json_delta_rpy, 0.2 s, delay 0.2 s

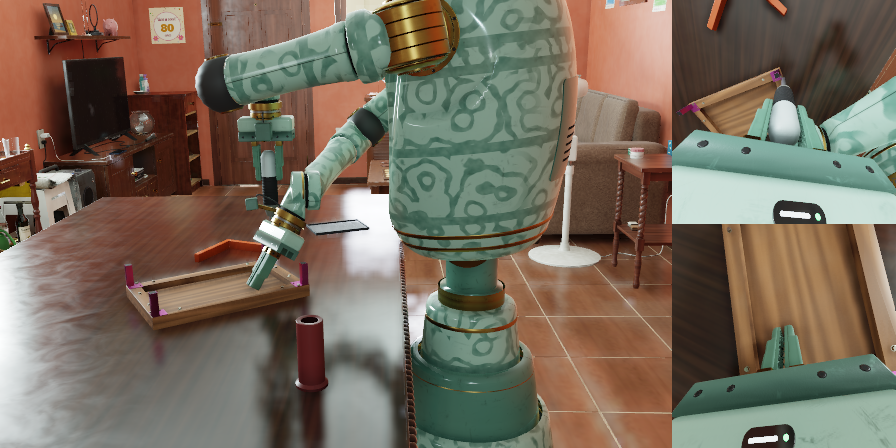R 409 110 26, 35 46 -81, 79 -61 -1, 4. L 435 -25 217, 1 -2 -100, -95 -30 0, 32. Base. Camera -227 1250 483, 36 -90 -26, -93 -37 -3

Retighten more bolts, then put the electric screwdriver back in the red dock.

{"right": {"grip": 0.06}, "left": {"grip": 0.21}}
